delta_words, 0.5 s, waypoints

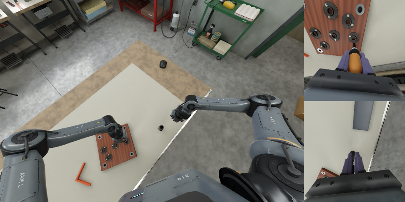R 177 800 169, -8 99 6, 89 10 -44, 9. L -222 842 7, 2 97 -23, 96 4 26, 31. Base. Camera 1024, 0 93 36, 100 0 0

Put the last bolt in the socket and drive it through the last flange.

R right 13 up 8 away 5 tipnear 4 cw 6 tipright 4 open 1 L left 2 down 1 tipaway 0 close 31 B500500500
